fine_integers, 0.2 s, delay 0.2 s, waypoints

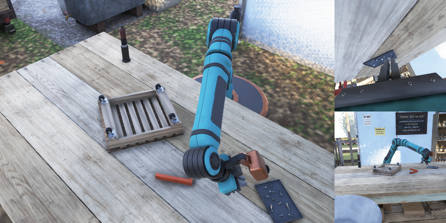R 713 546 77, -60 32 -73, -62 -76 17, 6. Base. Camera 1261 757 889, -52 -52 -68, -69 72 -1
71328,54623,7718,-26495,10424,11122,618,0,0,0

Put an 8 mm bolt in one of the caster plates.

75154,44684,8533,-25885,14557,8998,363,-58,-62,1
